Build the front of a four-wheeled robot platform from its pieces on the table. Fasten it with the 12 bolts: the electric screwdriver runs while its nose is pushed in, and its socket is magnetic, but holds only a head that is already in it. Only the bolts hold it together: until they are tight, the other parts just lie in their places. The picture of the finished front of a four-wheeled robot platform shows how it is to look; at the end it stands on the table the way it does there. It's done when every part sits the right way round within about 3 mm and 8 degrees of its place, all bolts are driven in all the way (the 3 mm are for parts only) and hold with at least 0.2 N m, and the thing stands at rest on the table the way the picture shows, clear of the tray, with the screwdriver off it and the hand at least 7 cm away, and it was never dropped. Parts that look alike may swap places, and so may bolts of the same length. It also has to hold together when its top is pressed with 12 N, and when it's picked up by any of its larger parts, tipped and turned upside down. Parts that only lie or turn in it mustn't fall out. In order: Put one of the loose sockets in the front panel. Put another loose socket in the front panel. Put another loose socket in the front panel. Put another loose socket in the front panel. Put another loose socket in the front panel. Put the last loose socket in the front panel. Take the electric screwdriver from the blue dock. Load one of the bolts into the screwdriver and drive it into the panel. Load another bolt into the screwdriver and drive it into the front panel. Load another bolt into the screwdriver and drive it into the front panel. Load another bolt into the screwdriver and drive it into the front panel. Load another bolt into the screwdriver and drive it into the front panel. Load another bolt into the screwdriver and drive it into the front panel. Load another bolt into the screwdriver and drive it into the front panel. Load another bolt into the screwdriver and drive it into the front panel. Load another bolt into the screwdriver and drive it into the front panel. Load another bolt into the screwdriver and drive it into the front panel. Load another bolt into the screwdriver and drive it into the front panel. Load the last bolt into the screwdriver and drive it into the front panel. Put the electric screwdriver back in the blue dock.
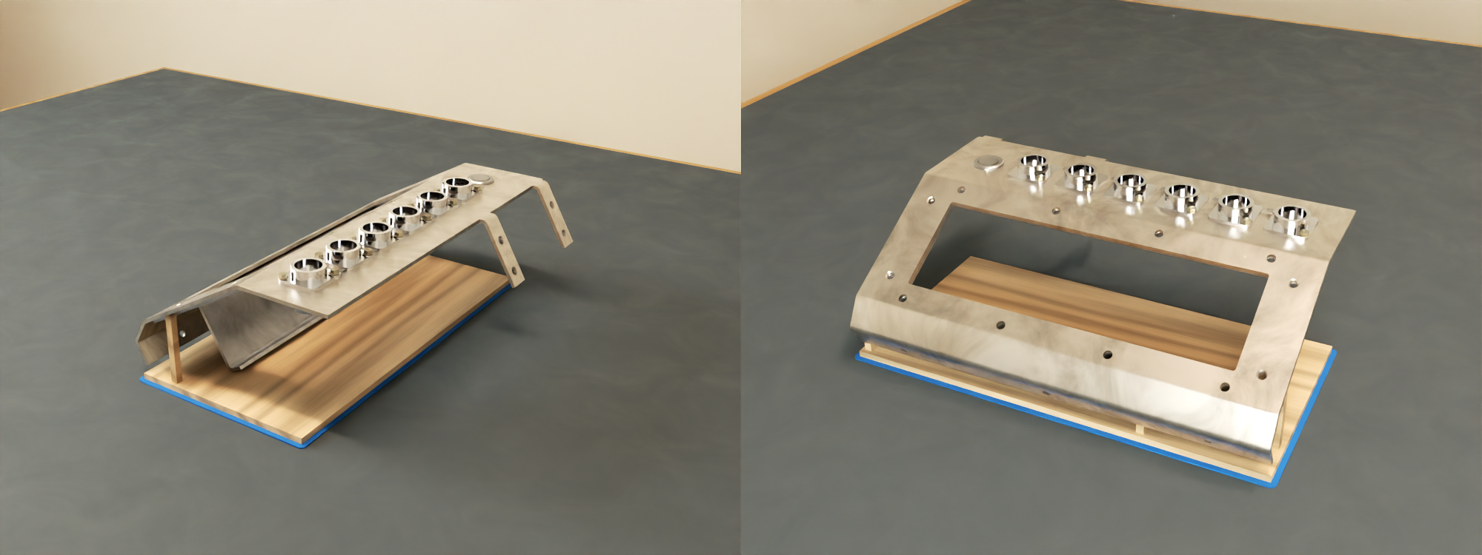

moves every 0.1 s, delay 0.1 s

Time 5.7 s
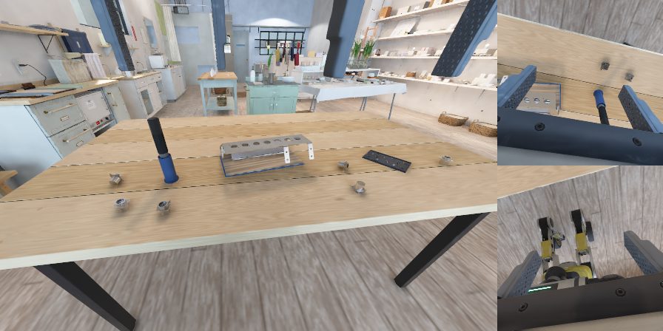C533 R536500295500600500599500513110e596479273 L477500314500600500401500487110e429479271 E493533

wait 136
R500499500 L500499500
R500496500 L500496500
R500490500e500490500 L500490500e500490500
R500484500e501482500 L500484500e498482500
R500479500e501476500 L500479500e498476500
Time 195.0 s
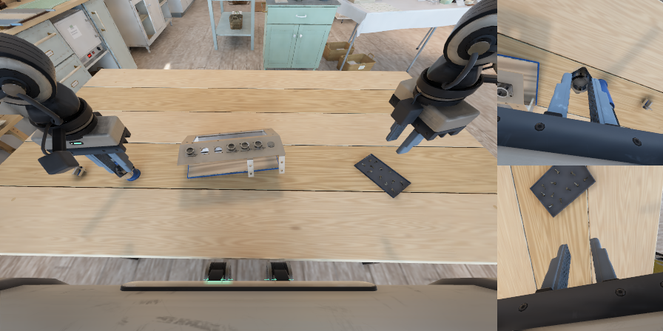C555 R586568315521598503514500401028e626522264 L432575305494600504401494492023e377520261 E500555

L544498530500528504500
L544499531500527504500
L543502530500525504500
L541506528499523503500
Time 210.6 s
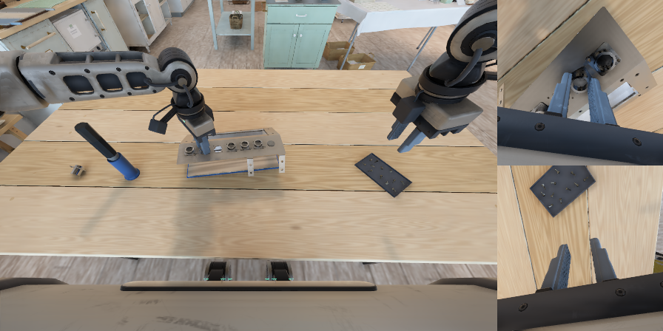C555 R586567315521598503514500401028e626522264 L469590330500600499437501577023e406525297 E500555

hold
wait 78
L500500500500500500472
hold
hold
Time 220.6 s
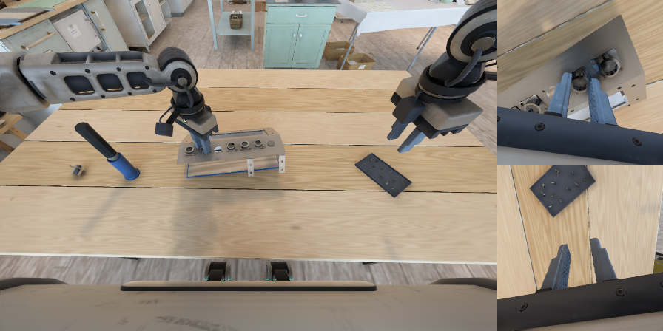C555 R586567315521598503514500401028e626522264 L469590330501600499421501561023e406525297 E500555

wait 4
L500500500500500500515
L500500500500500500505
hold
hold
hold
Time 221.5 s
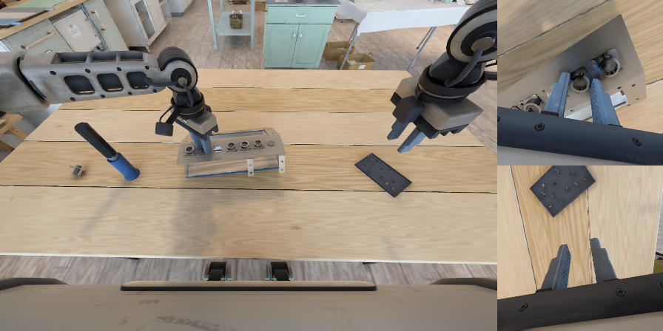C555 R586567315521598503514500401028e626522264 L469590330501600499421501561028e406525297 E500555

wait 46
L500499500
L498491501
L495483501500499500528
L485485502500492500500
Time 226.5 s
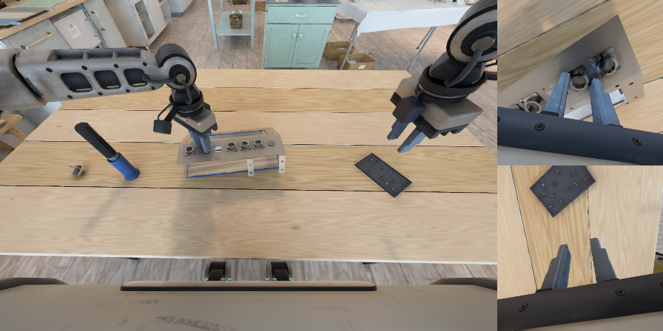C555 R586567315521598503514500401028e626522264 L468587331500600499421501561028e406525297 E500555

L474494505500484500500
L467501514499477501500
L466503524498473501500
L467504530498470501500e497498498
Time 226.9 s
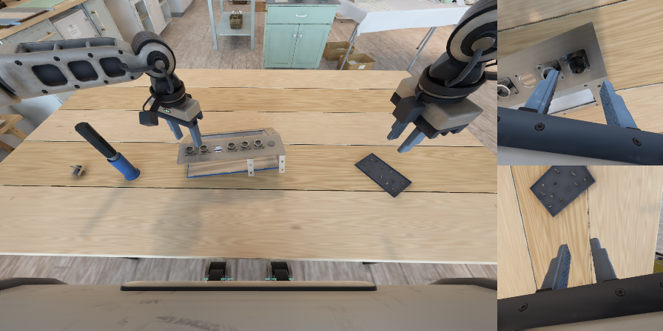C555 R586567315521598503514500401028e626522264 L455585336500600498406501534056e400524292 E500555

L468504531499468501500
L469504531499468502500
L470504530499468502500
L472503529500468502500
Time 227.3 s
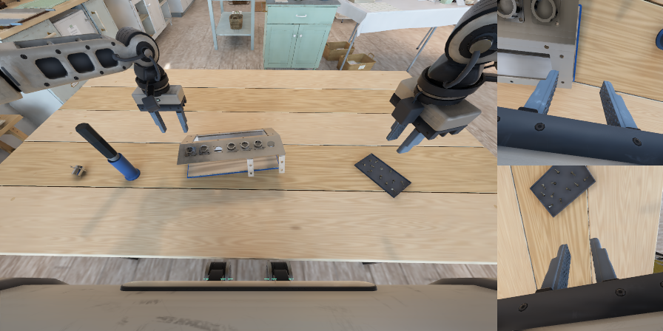C555 R586568315521598503514500401028e626522264 L443587348500600495400500493056e400524293 E500555

L473503526500468503500
L472503521499469503500
L471503517499469503500
L469503513500468503500
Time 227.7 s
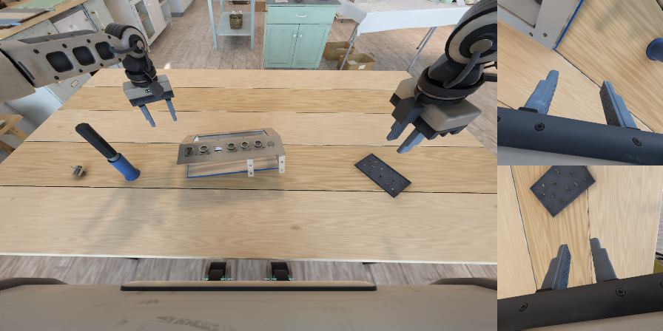C555 R586568315521598503514500401028e626522264 L430589359499600493418495443056e404525296 E500555

L468503510500468503500
L467503507500468503500
L466504504500469503500
L465504501499469503500
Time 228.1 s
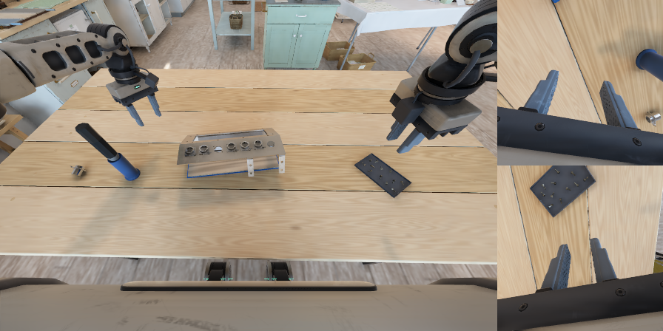C555 R586568315521598503514500401028e626522264 L418590362498600492449492414056e405526296 E500555

L465504499499468503500
L467504496500468504500
L466504493500469504500
L466503490500469504500
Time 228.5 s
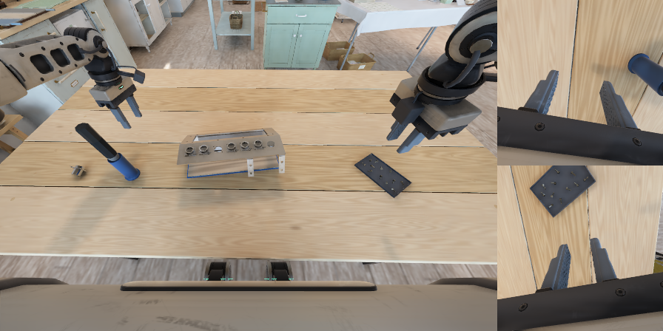C555 R586568315521598503514500401028e626522264 L403592361498599490494490401056e404527295 E500555

L467503487499468504500
L469503483499468504500
L470503478500469505500
L469504474500469505500
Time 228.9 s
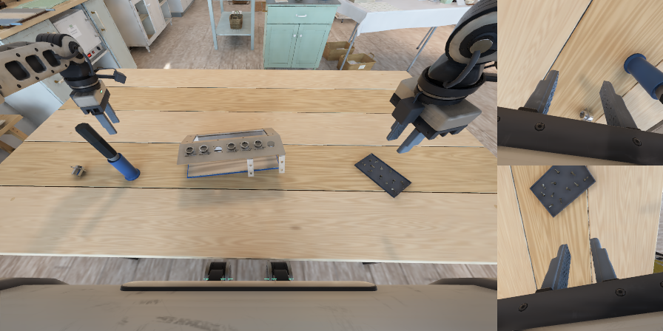C555 R586568315521598503514500401028e626522264 L387593353497599488546490412056e396528289 E500555

L469504472500468505500
L468505470500468505500
L466506469500469505500
L465505471500471504500
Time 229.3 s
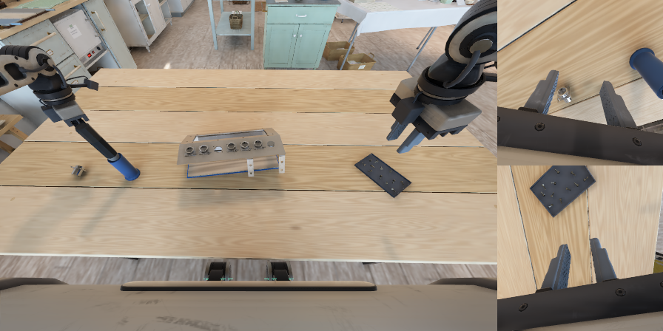C555 R586568315521598503514500401028e626522264 L375595342496599486578495438056e388528281 E500555

L466505475500474504500
L470507485500480503500
L476510495500486502500
L486514501500493501500
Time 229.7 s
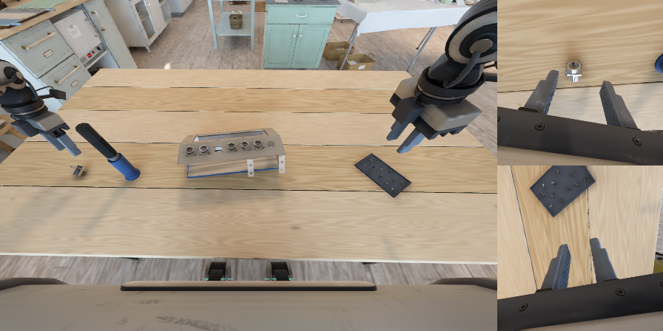C555 R586568315521598503514500401028e626522264 L361598334496599485595499469056e383528274 E500555

L494517501
L499512500
L500505500
hold
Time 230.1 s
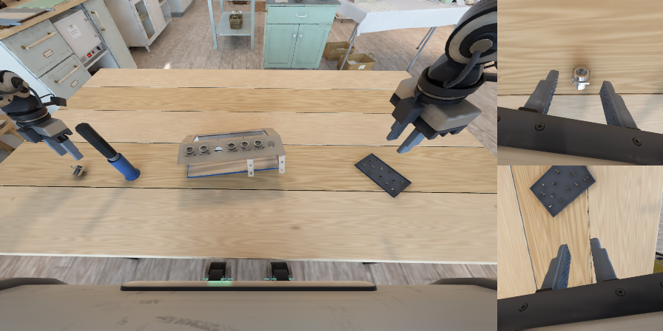C555 R586568315521598503514500401028e626522264 L359603334496599485596499472056e385531276 E500555

hold
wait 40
L500503499500499500482
L501510498500496500500
L501516497500493500500
